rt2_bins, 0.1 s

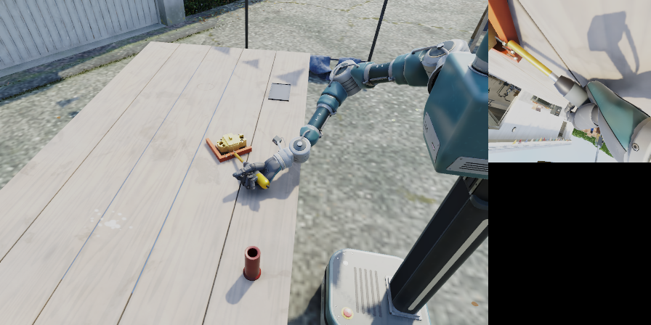R 590 -3 829, 80 49 33, 21 29 -93, 0, tips 11 47 121, 17 52 124, 6 39 72, -10 39 71, -23 38 69. Base. Camera 422 677 1538, 15 -71 -69, -98 -20 -1

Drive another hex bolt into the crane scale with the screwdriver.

0 127 126 131 136 119 125 254 128 128 128 128 128 128 128 128 128 128 128 128 128 128 128 128 128 128
